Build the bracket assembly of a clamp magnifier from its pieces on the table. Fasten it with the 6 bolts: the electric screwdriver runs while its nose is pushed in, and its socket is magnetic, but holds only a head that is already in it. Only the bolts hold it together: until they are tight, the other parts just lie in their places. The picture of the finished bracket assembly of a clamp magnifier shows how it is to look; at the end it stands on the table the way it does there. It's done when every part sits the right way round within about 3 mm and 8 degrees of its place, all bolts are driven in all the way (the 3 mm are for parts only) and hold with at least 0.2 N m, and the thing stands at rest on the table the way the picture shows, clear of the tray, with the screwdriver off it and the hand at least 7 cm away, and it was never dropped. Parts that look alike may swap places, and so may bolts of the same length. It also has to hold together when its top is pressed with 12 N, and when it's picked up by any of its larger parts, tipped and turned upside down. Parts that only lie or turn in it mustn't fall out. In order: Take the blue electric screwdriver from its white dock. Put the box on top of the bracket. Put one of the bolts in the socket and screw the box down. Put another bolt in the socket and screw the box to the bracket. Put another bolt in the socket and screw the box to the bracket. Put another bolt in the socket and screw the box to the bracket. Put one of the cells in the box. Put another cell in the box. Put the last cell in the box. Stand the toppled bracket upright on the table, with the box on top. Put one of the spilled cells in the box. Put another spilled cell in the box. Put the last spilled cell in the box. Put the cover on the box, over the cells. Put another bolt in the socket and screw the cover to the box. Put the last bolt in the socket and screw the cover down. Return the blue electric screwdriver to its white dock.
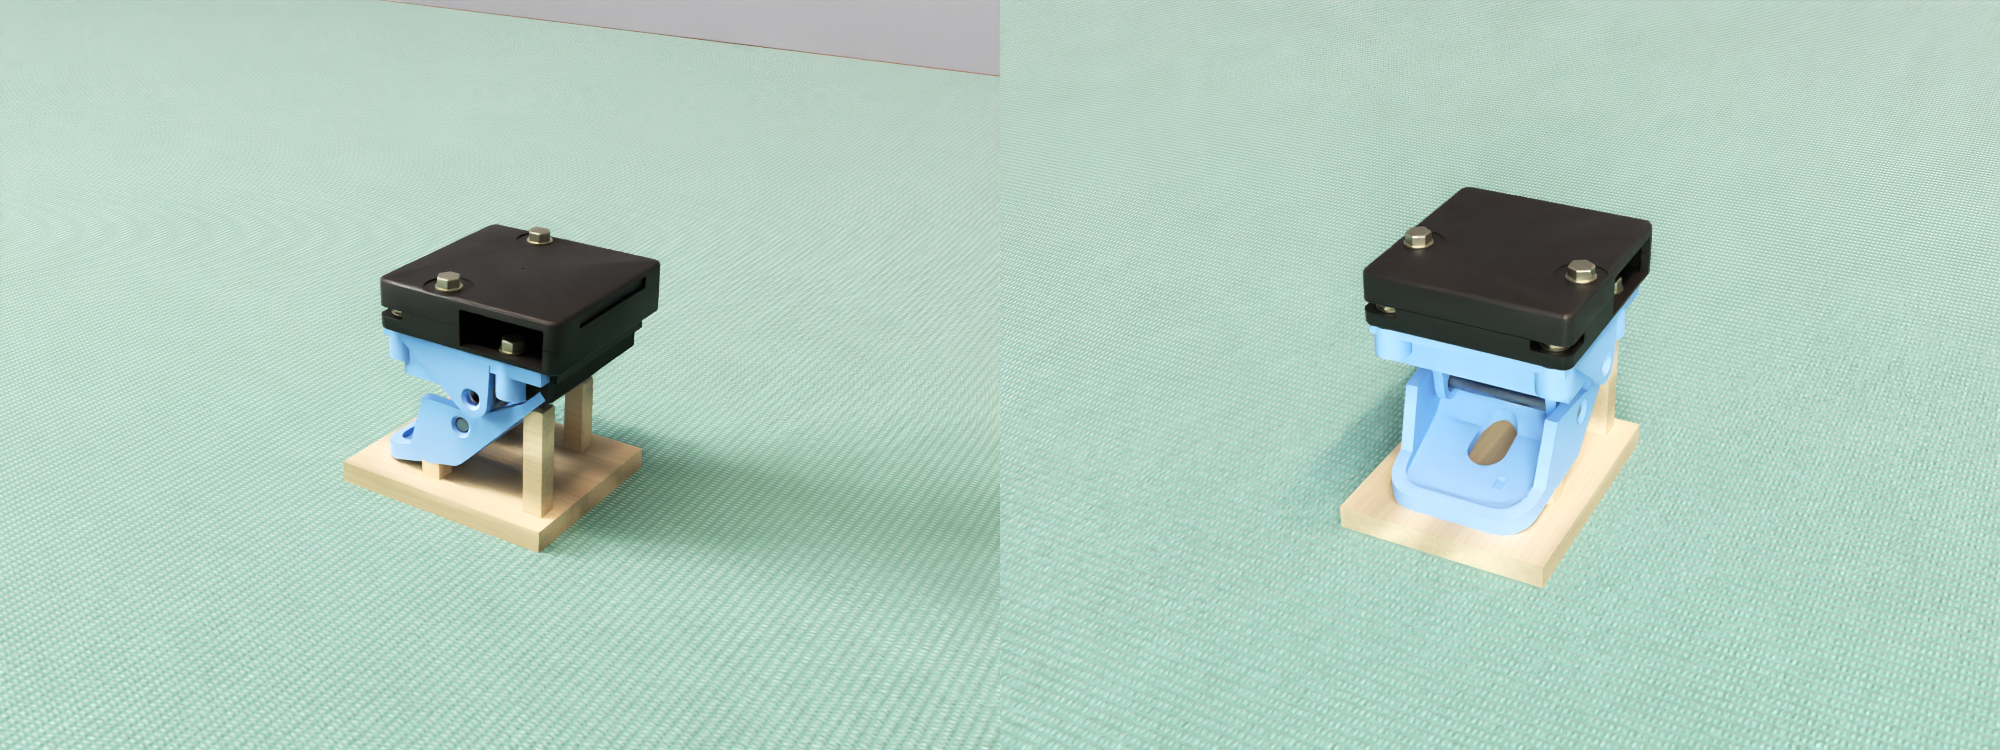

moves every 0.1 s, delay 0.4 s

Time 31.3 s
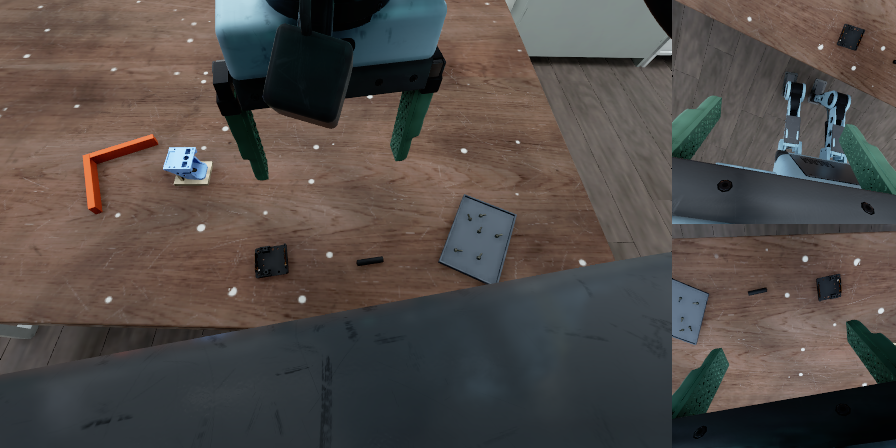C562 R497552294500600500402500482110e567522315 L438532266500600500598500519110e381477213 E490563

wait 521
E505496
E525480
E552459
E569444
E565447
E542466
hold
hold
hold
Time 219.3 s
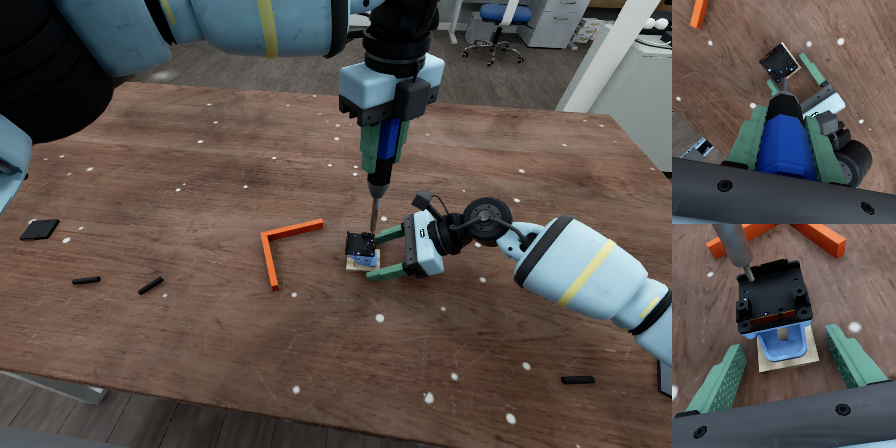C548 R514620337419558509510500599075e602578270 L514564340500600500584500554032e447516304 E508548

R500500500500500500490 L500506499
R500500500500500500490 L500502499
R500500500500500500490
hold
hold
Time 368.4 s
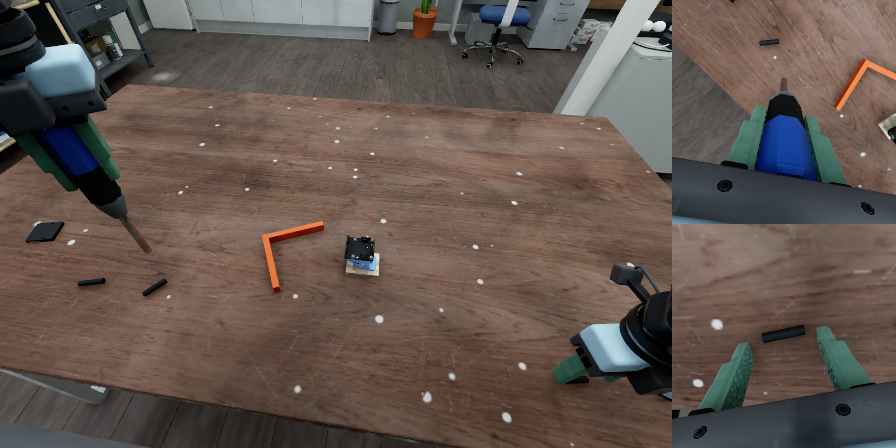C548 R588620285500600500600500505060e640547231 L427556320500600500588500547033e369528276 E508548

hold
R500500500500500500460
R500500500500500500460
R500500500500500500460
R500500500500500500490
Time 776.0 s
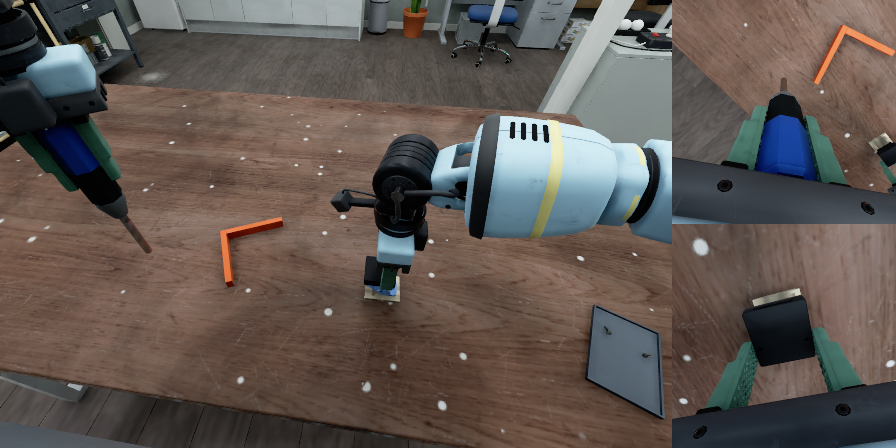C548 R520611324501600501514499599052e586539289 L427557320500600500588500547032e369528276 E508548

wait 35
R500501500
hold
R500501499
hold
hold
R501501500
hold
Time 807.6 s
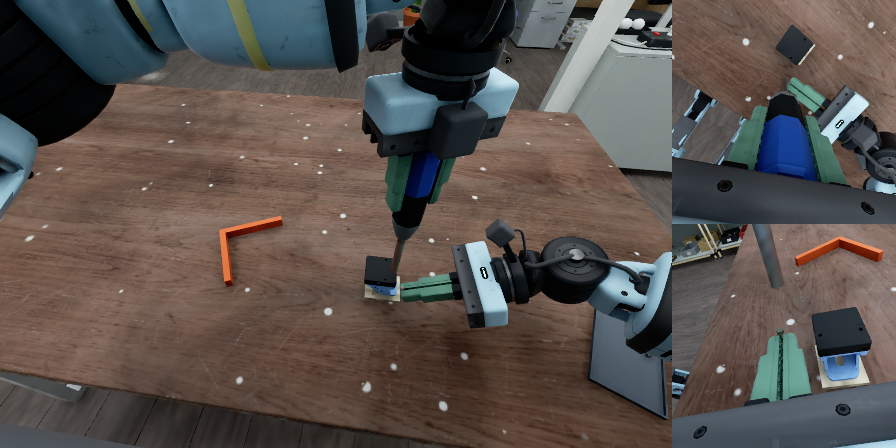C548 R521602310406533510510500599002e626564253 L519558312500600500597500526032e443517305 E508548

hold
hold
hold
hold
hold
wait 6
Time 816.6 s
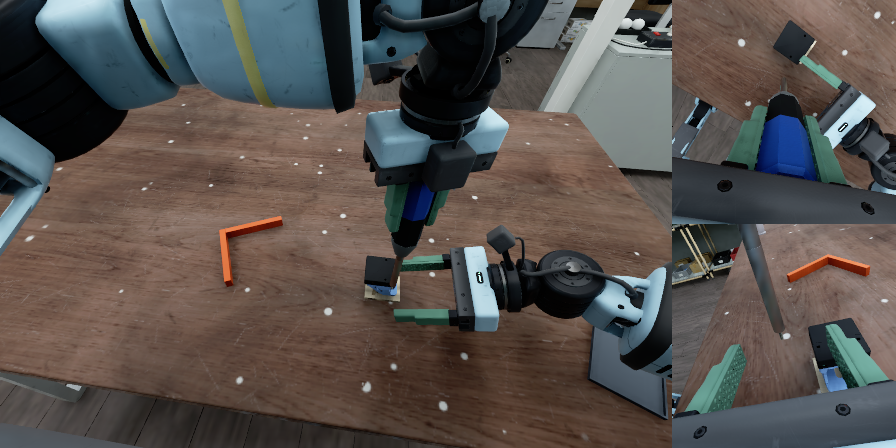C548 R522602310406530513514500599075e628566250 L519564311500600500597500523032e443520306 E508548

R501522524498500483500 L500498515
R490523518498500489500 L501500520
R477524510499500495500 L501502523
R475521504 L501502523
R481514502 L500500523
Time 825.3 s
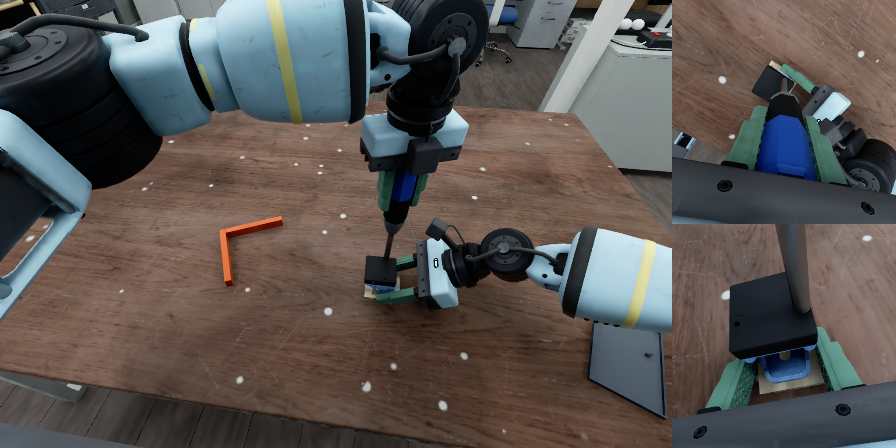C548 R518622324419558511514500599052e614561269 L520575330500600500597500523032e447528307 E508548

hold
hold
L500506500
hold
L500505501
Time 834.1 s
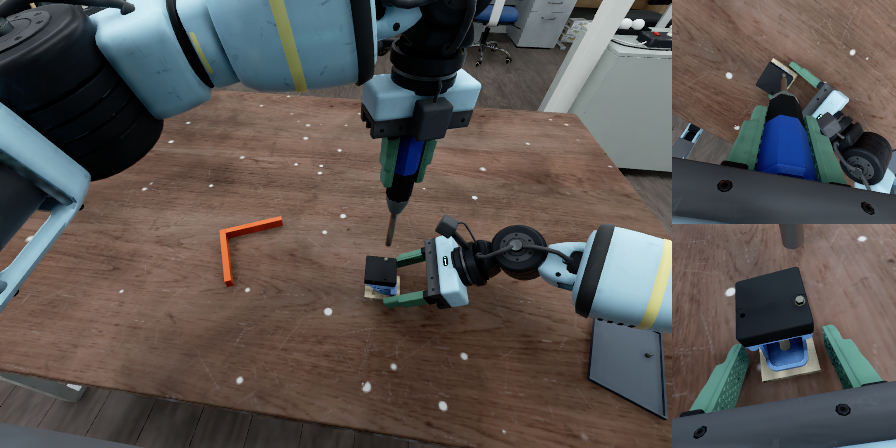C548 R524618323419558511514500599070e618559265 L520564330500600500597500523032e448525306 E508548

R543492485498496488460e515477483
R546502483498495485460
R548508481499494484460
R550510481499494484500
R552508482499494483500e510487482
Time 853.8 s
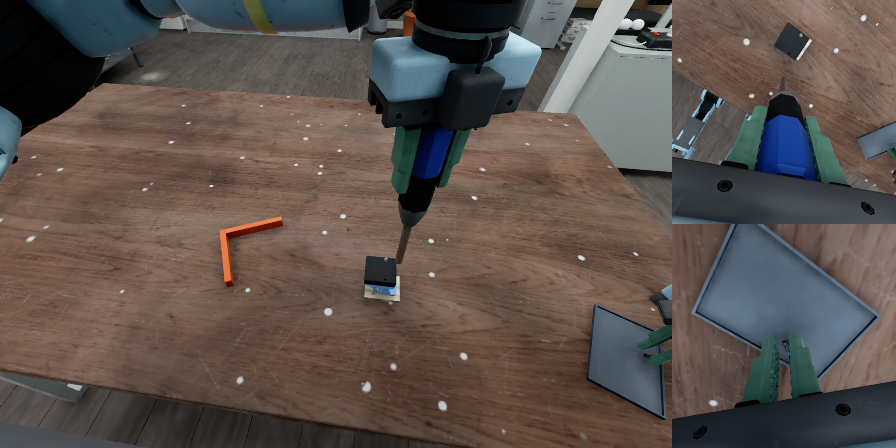C548 R620620293500600501476499597011e642541223 L519550312500600500597500523032e444512303 E508548

R501506500
R501505500
R500504500
R500503500
R500502500
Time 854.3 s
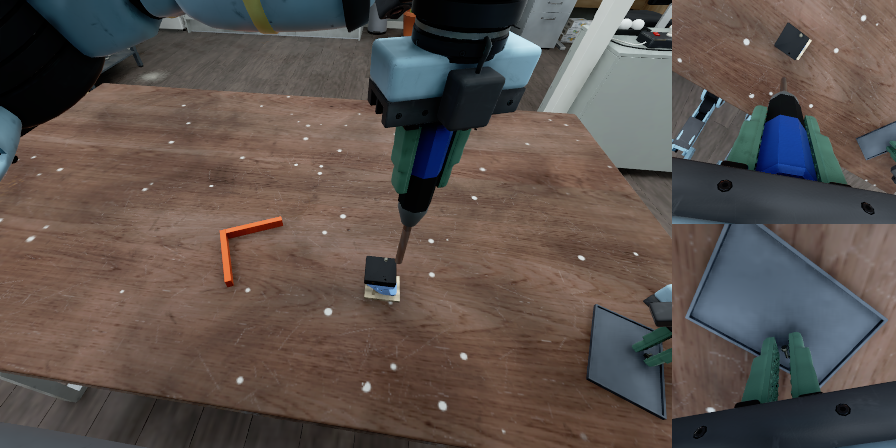C548 R620623293500600500477500597011e641542224 L519550312500600500597500523032e444512303 E508548

hold
R500500500
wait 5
R500500500500500500489
hold
hold
hold
hold
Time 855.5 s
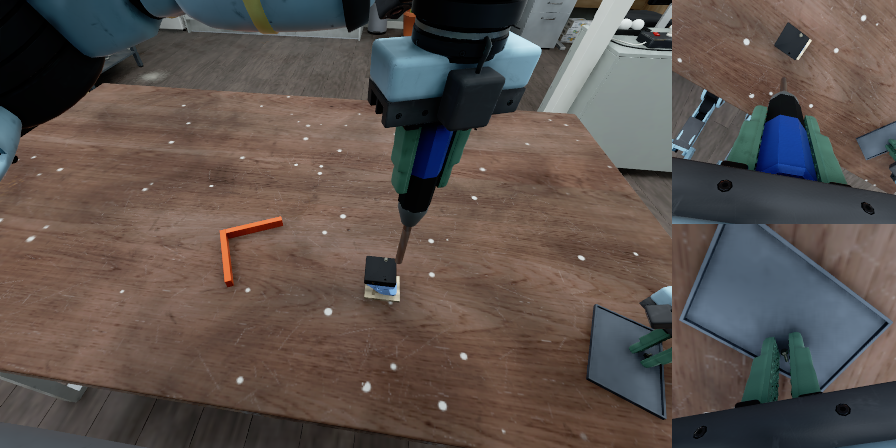C548 R620624294500600500477500597011e641542225 L519550312500600500597500523032e444512303 E508548

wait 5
R500499500
R499498500
R496497502
R493497504
R492499505
R493502504
R496502503
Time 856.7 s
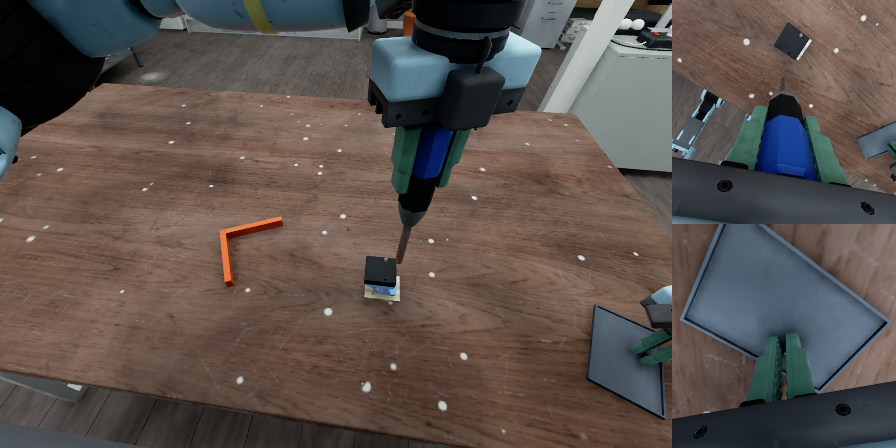C548 R620623294500600500477500597006e641542225 L519550312500600500597500523032e444512303 E508548

R499502501
hold
hold
hold
R501500500500500500514
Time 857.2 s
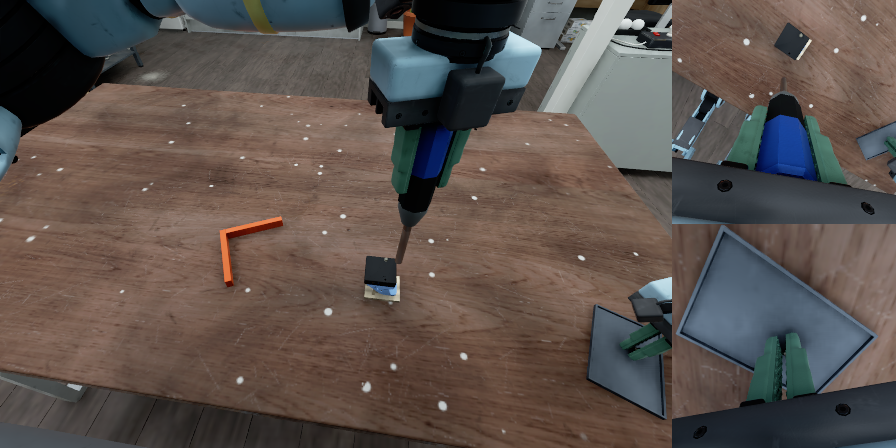C548 R617623296500600500477500597006e641542228 L519550312500600500597500523032e444512303 E508548

R501500500500500500504
hold
hold
hold
R500497499
R500494500
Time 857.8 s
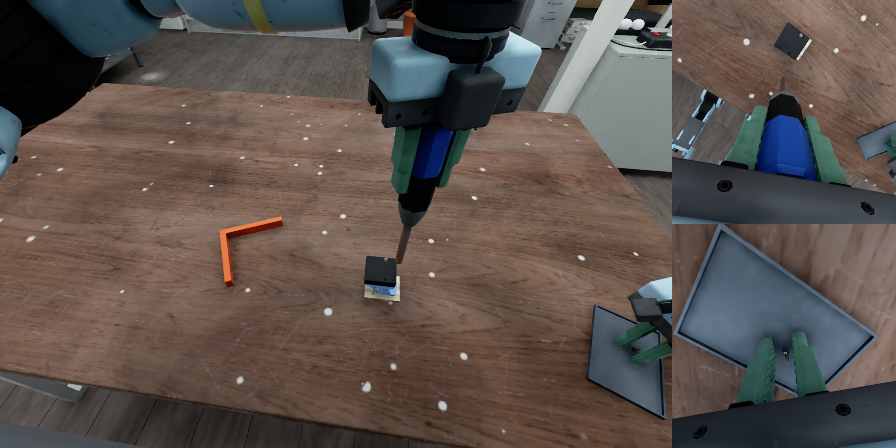C548 R617624296500600500477500597010e641542228 L519550312500600500597500523032e444512303 E508548

R503491501501500498500
R507488502501500496500
R511490502501500495500
R512495503501500494500
R508499502
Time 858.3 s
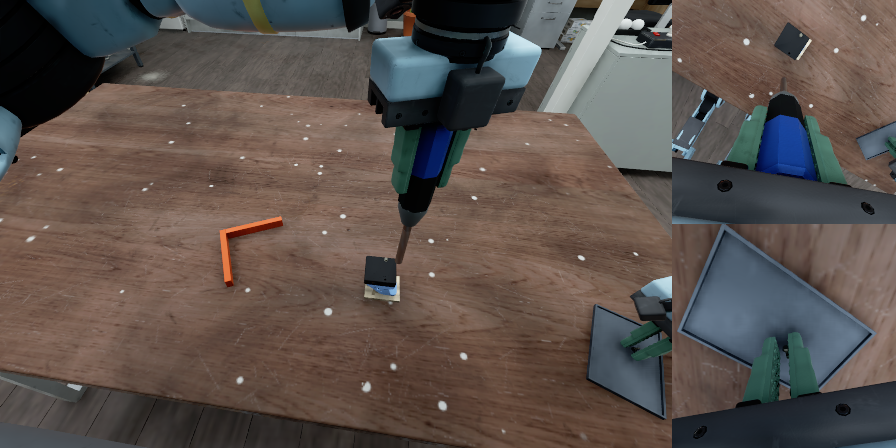C548 R617622296501600500477500597010e641541227 L519550312500600500597500523032e444512303 E508548

hold
hold
R500500500
hold
hold
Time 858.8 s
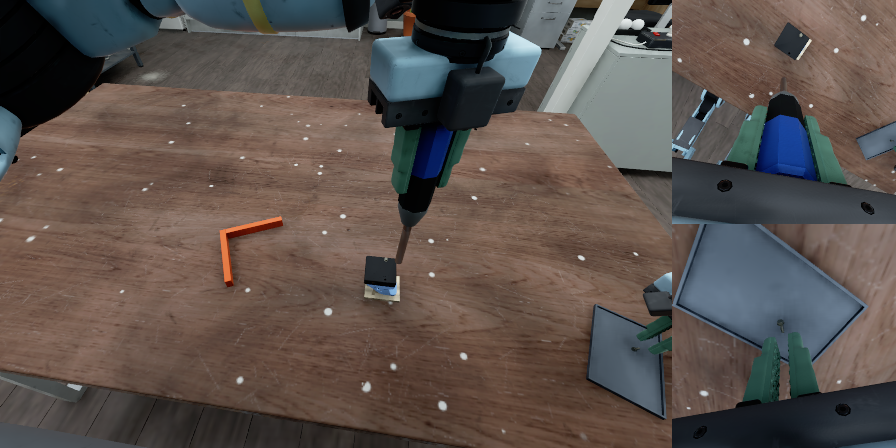C548 R622619297508600502477500597010e641541226 L519550312500600500597500523032e444512303 E508548

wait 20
R500502500500502499500
R500505500500504499503
R500506499500504500500
R500506499501504500496
R500505499501504500500
R500505499500503500500
R500505500500502500500
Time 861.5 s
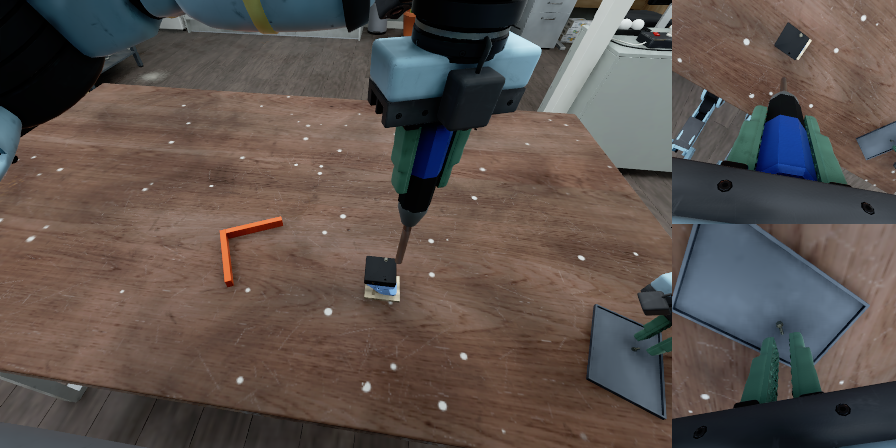C548 R622621297509600501482500598013e641541227 L519550312500600500597500523032e444512303 E508548

R500505500500501500500
R500504500
hold
R500500500
hold
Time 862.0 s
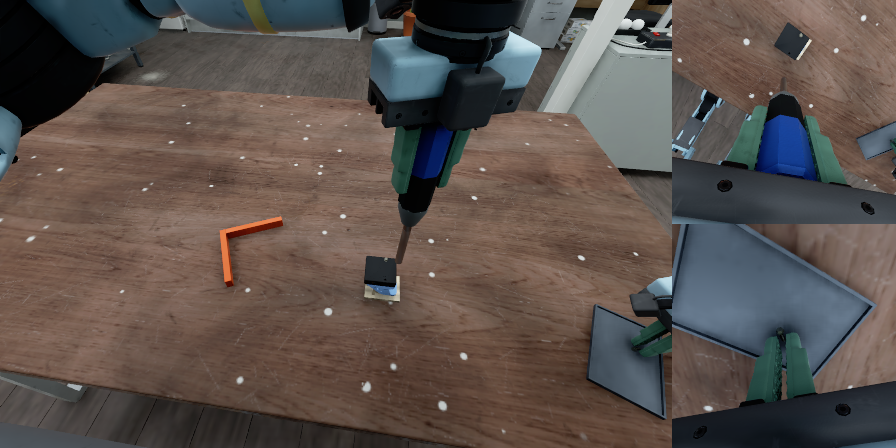C548 R622623297509600501486500599007e641542228 L519550312500600500597500523032e444512303 E508548

hold
hold
hold
hold
R500500500500500500494
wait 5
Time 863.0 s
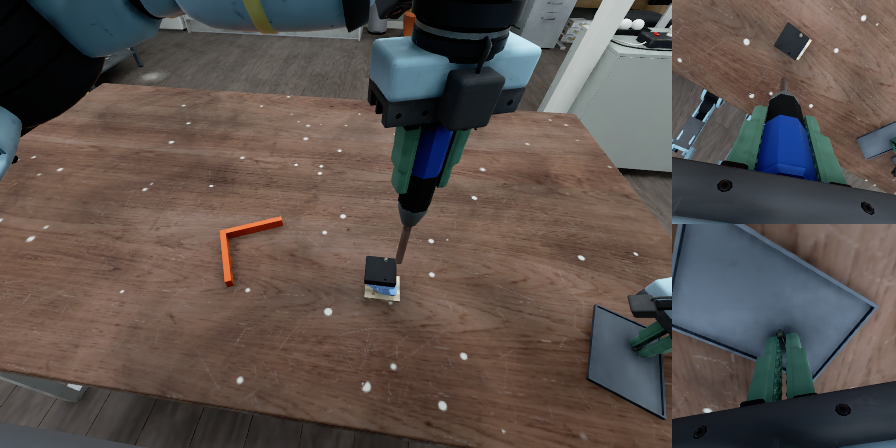C548 R622624297509600501486500599002e641542228 L519550312500600500597500523032e444512303 E508548

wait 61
R500498500
R500494500
R495488500500501502500
R488483501499501505500
R475483503499502510500
R458487505498503516500
R448491506498504519500
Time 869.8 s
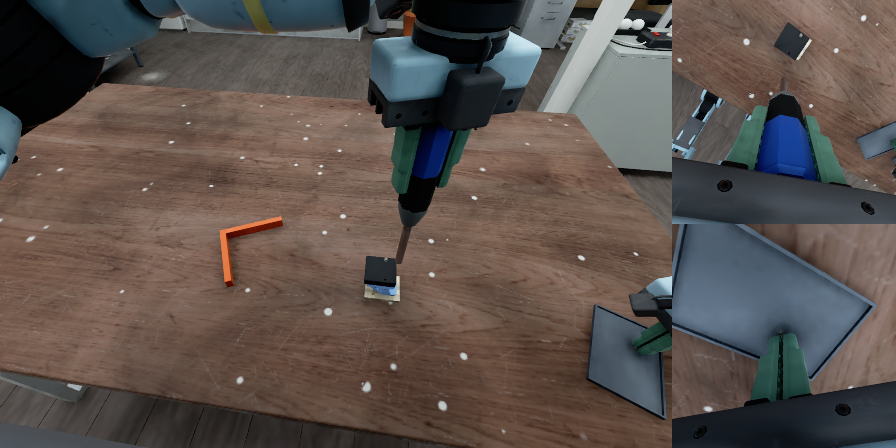C548 R622622297509600501486500599002e641542227 L519550312500600500597500523032e444512303 E508548

R445492507498504521500
R443493508498504521500e496500515
R443494509499504521500
R445494509500504521500
R447494509500504522500
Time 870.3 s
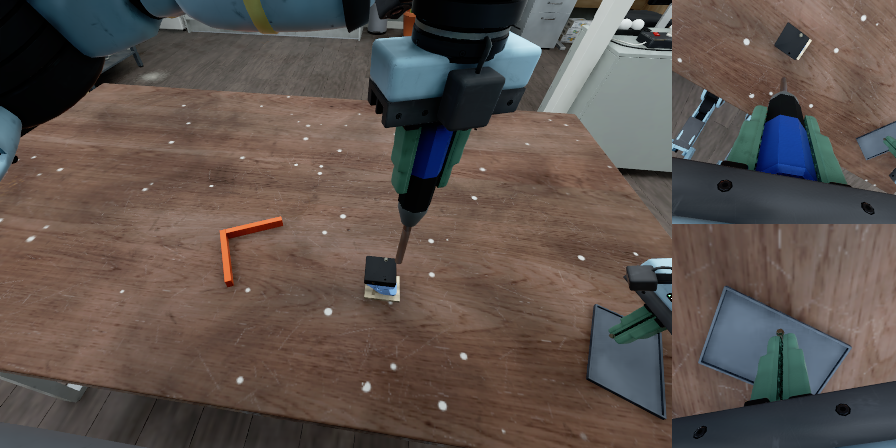C548 R602615299483599499491500600002e640541232 L519550312500600500597500523032e444512303 E508548

R446492509500504522500e495508515
R445491509500504521500
R445489508501504521500
R447489508501504522500
R448492508501504522500 L500502500
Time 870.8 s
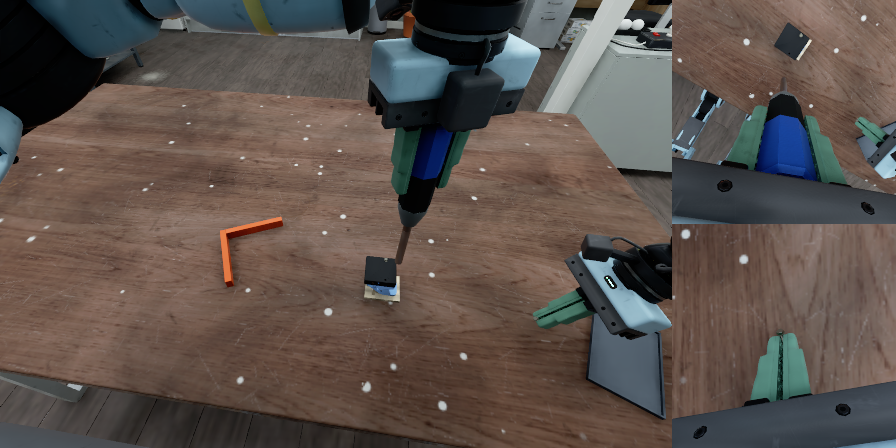C548 R572611303446584499499500600002e637544240 L519550312500600500597500523032e444512303 E508548

R447492508502504521500e489521515 L499505500500499500500
R446491507502505521500 L498510502500498500500
R448491508502505521500 L498516503500497500500
R457494507502504518500 L499518502500497500500
R470495507502503513500 L500512502500497500500
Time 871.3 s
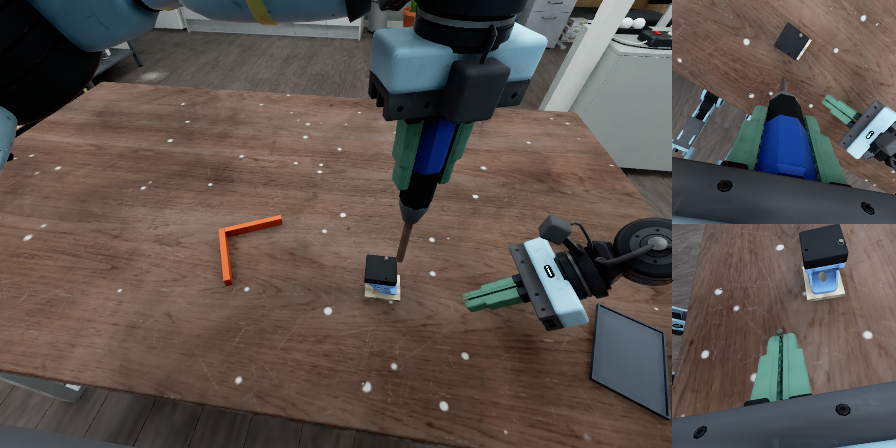C548 R542604307418557504506500600002e632552248 L519550311500600500597500523032e444511303 E508548

R483497504502502507500 L499506501
R493499501501501503500
R499500500500500501500
R500500500
hold
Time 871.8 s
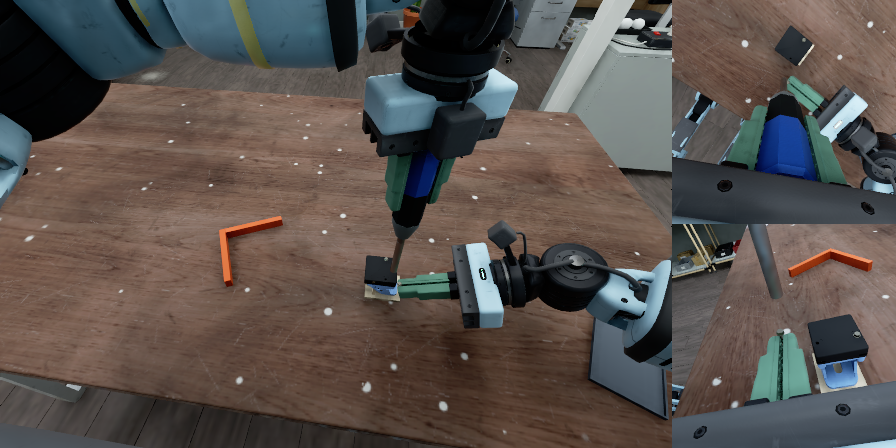C548 R520601311405530511512500599002e626566253 L519558313500600500596500528032e443516305 E508548

R500500500 L500499500
hold
hold
hold
hold
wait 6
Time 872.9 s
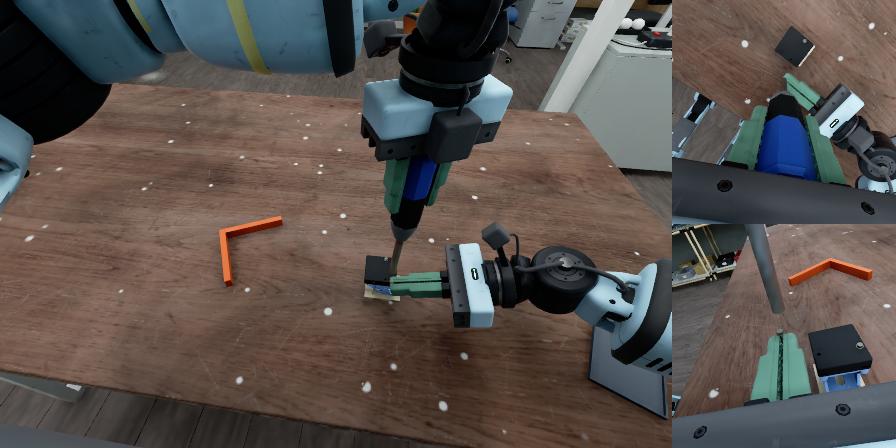C548 R519601311405529512512500599002e625567253 L518558313500600500596500528032e443516305 E508548

hold
L500500499
L501503499500501500500
L501506498500503500500
L501507497500503500500
L501505498500503500500
R500499500 L500504499
L500503500
L500501501
L500500501500499500500
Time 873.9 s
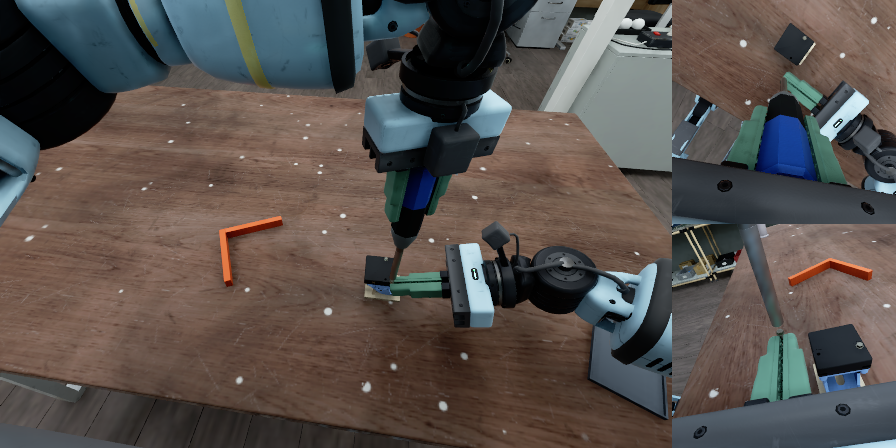C548 R519601311405529512512500599002e625567253 L519562312500600500597500524032e443517305 E508548

L499500500500498500500
L499500499500497500500
L500500498500497500500
L501500498500497500500
L502500500500497500500
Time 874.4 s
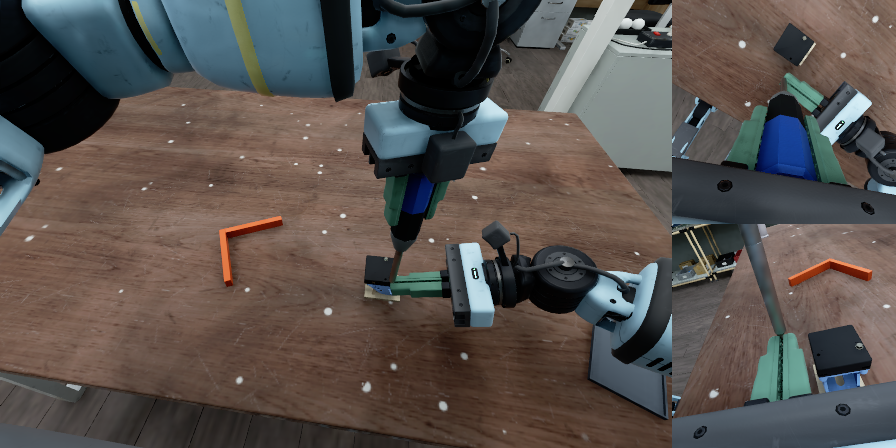C548 R519601311405529512512500599002e625567253 L519563312500600500597500525032e443518305 E508548

hold
L500500500500501500500
L499500500500504499500
L499500500500505499500
L500500499500503500500
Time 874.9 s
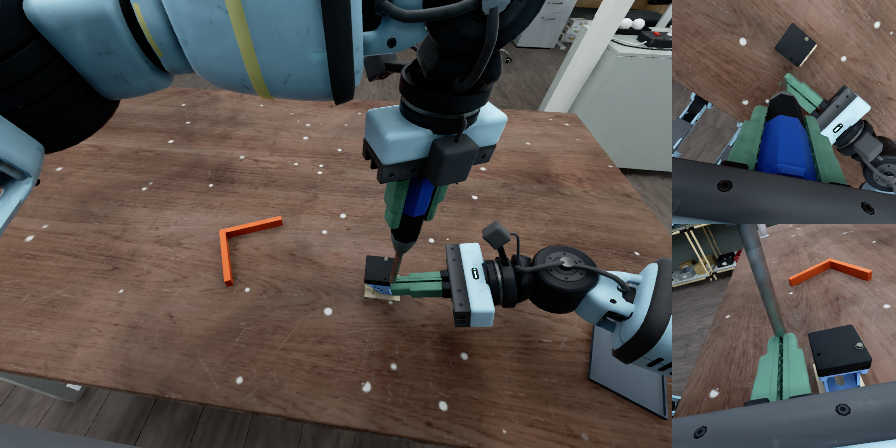C548 R519601311405529512512500599002e625567253 L519563312499600500595500530032e443518305 E508548

L501500499500499500500
L501500500500497500500
L500500500
hold
hold
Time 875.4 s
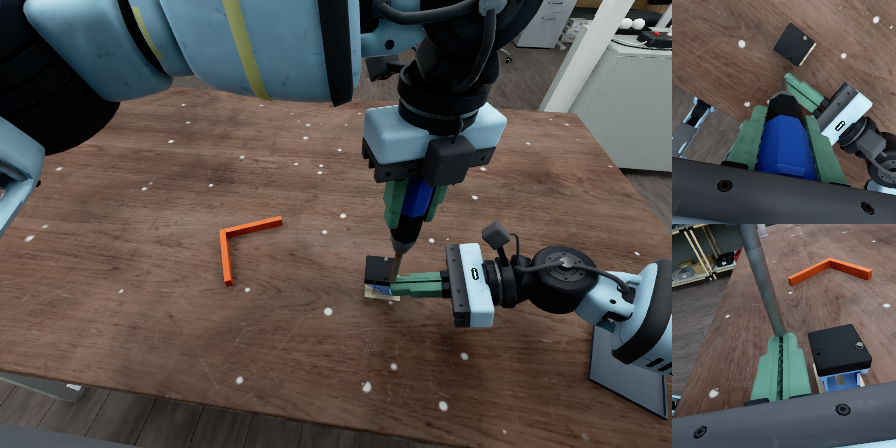C548 R519601311405529512512500599002e625567253 L519564311500600500597500526032e443518306 E508548

hold
hold
hold
L500500500
hold
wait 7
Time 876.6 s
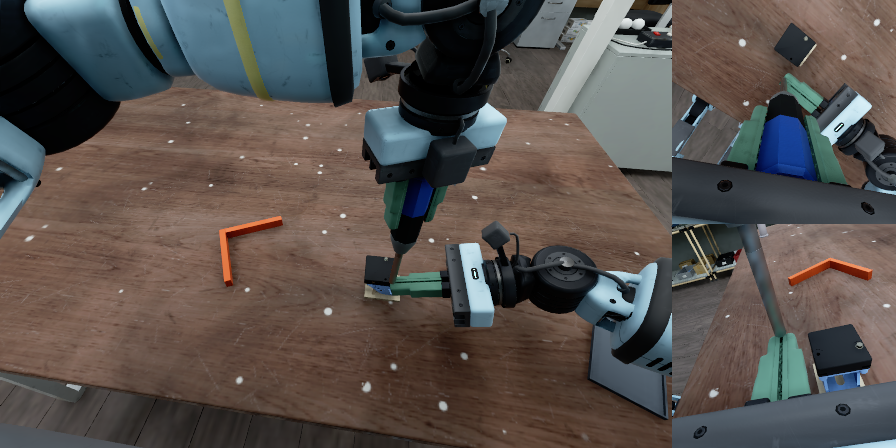C548 R519601311405529512512500599001e625567253 L519564312500600500596500528032e443518306 E508548

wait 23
R500500500500500500540
R500500500500500500540
R500501499500500500540
R500501499500500500540
R500500500500500500536
hold
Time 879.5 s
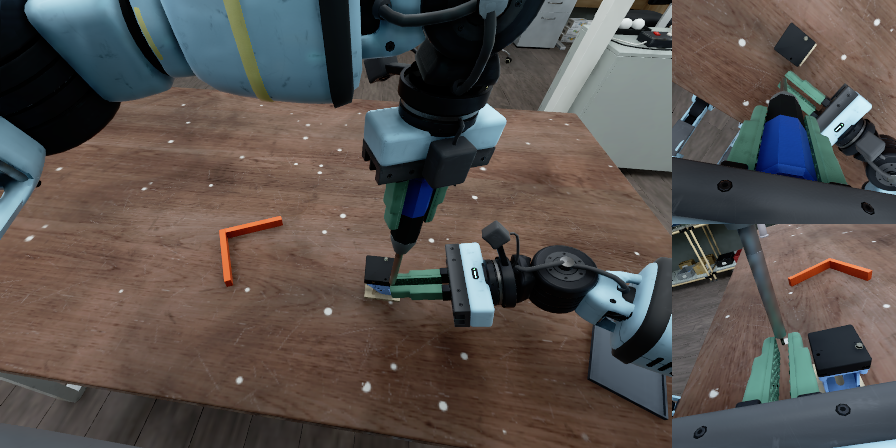C548 R519601311405529512512500599025e625567253 L519564312500600500596500528032e443519306 E508548

hold
hold
hold
hold
hold
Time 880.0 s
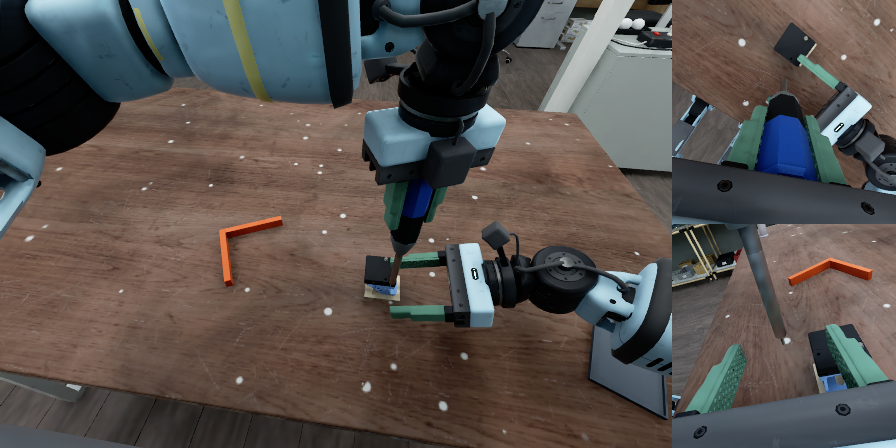C548 R519601311405529512512500599075e625567253 L519564312500600500596500528032e443519306 E508548

R504500499
R509500498
R517502500500500498500
R523506503499500495500e506487495
R521512511499500490500 L500498500
R513517519498500485500 L500497501
R505522522497500482500 L499499507
R502522523498500482500 L498500514
R492523517499500488500 L498504517
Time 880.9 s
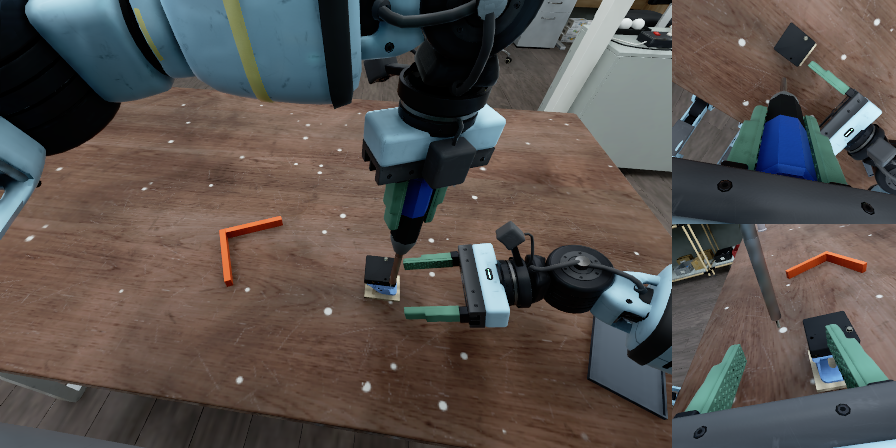C548 R527604313407534512513500599075e628563252 L519565312500600500596500528032e443519306 E508548

R480523510500500495500 L499508516
R476521505 L500511510
R479516503 L500512504
R485511501 L500509501
R491507500 L500506500
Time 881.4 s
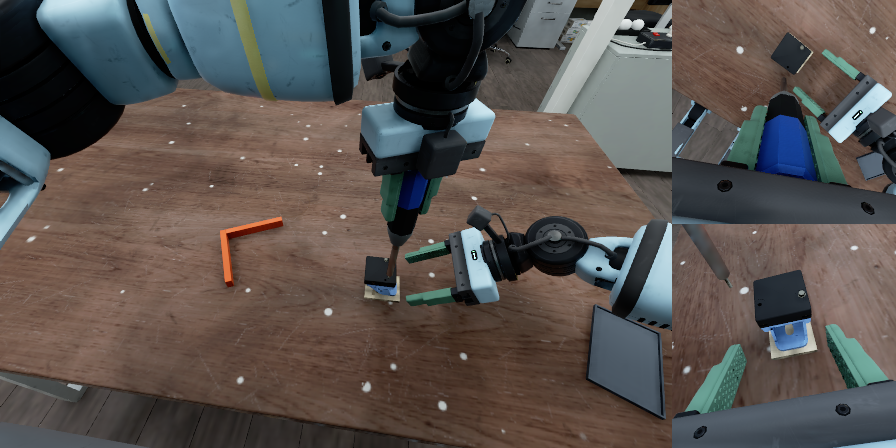C548 R527616323419557510512500599075e619559265 L519566318500600500596500528032e443521306 E508548

L500503500
R499500500
hold
R500500500500500500460
R500500500500500500460
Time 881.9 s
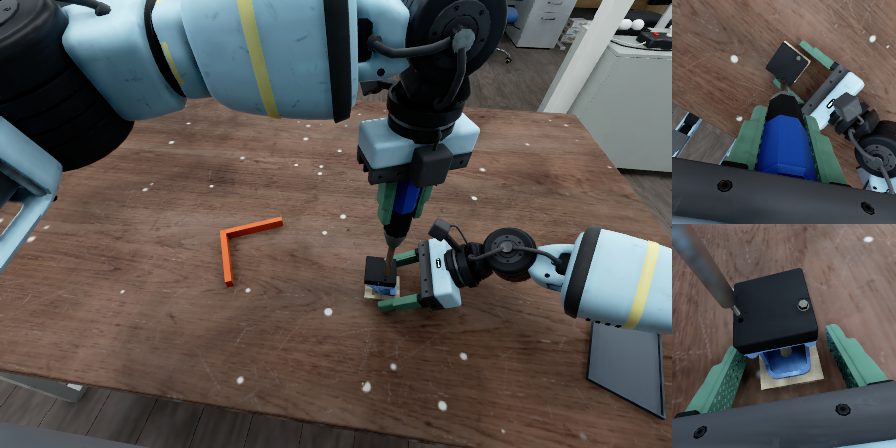C548 R518623324419558510512500599075e614562269 L519571320500600500596500528032e443524307 E508548

R500500500500500500460
R500500500500500500460
R500500500500500500490
R500500500500500500490
R500500500500500500490
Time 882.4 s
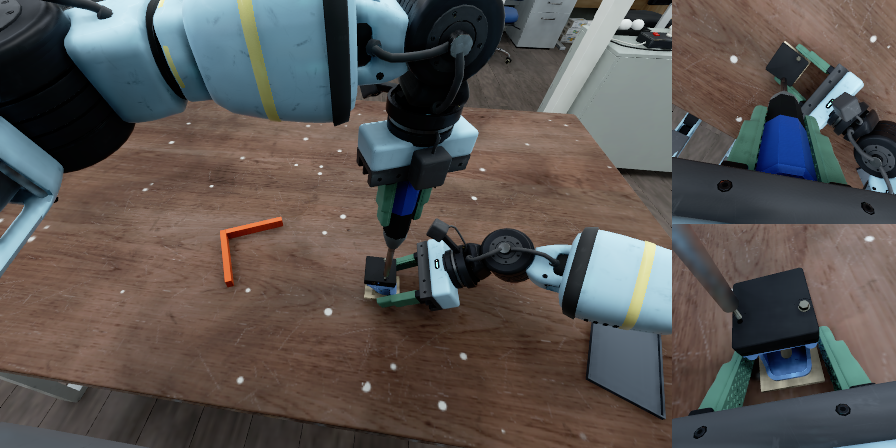C548 R518623324419558510512500599052e614562269 L518572320500600500596500528032e443524307 E508548

hold
hold
hold
hold
hold
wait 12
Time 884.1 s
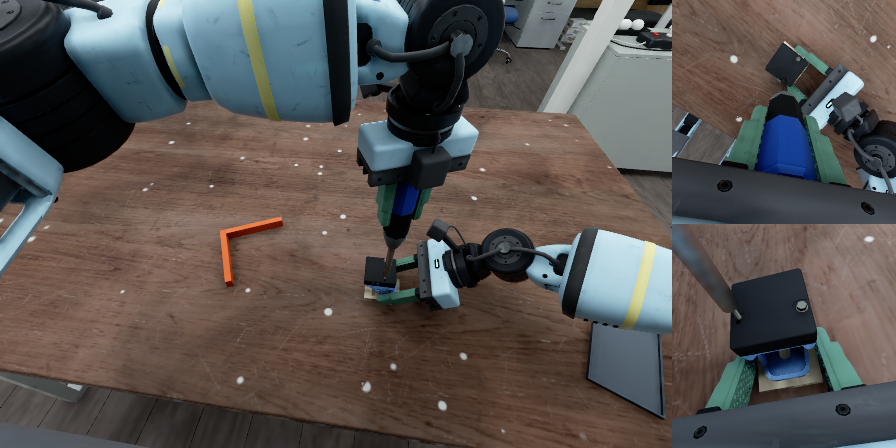C548 R518623324419558510512500599052e614562269 L518572320500600500596500528032e443524307 E508548

hold
L500500498
hold
L500501498
L500501499
L500501500
L501501500
L500499500
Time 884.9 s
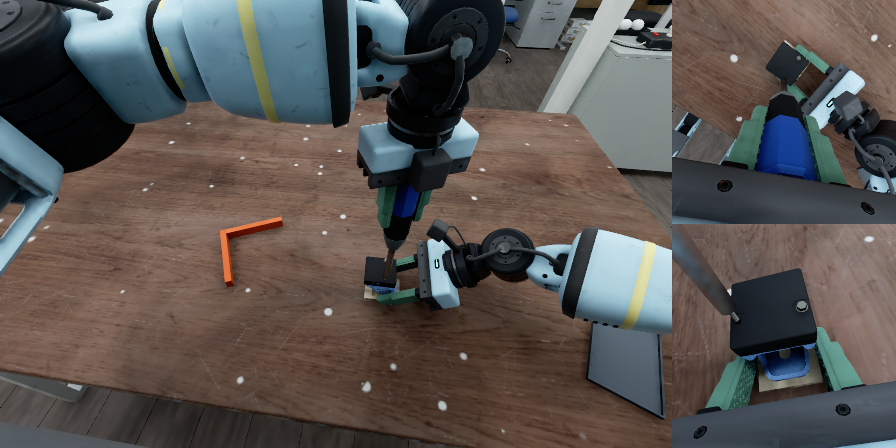C548 R518623324419558510512500599052e614562269 L519572319500600500596500528032e442524307 E508548

hold
hold
hold
hold
hold
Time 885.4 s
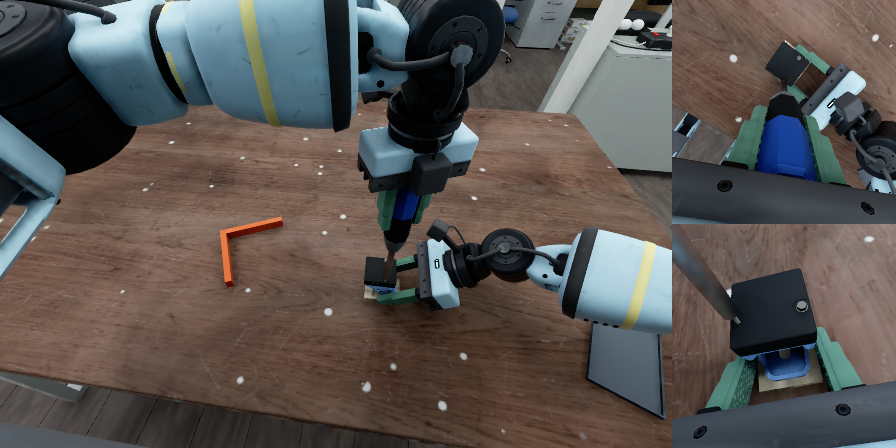C548 R518623324419558510512500599052e614562269 L519573319500600501596500528032e442524307 E508548

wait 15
L500500500
hold
L500501500
L500502500
L500502500
hold
hold
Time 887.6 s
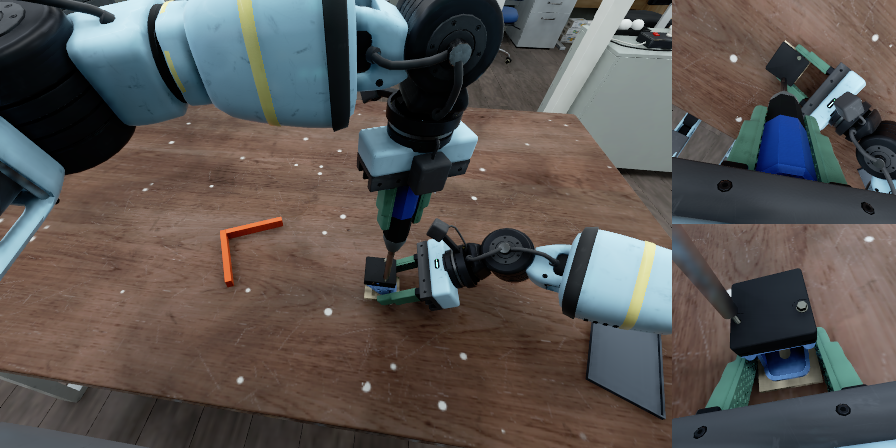C548 R518623324419558510512500599052e614562269 L519573319500600500596500528032e442524307 E508548

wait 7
L500501500
L500503500
L500505500
L500506500
hold
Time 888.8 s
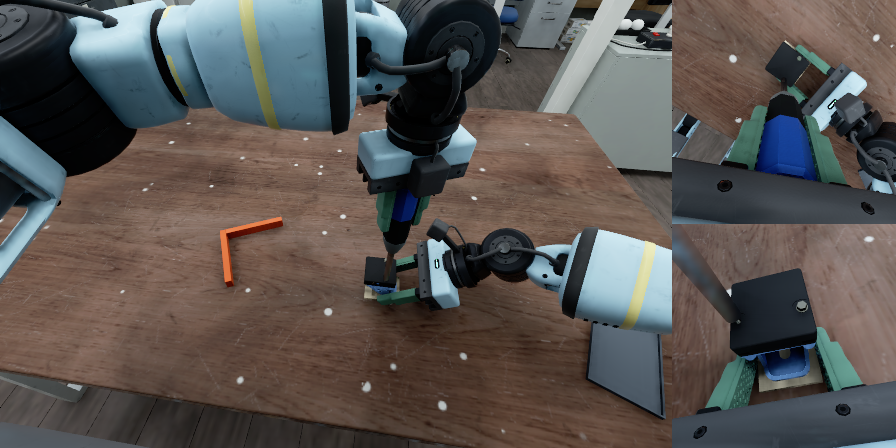C548 R518623324419558510512500599052e614562269 L519574319500600500596500528032e442525307 E508548

hold
L500504500
L500505500
hold
hold
